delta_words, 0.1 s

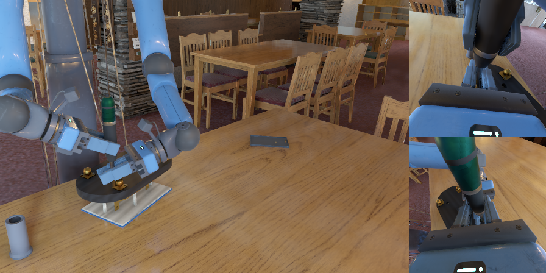R -208 357 794, 78 47 42, 46 2 -89, 30. L -226 434 786, -85 30 -43, -46 -2 89, 14. Base. Camera 573, 1 38 92, 100 -3 0

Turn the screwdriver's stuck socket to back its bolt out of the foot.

R right 2 near 2 tipaway 1 close 30 L right 1 near 1 tipaway 1 ccw 2 close 14 B500500500
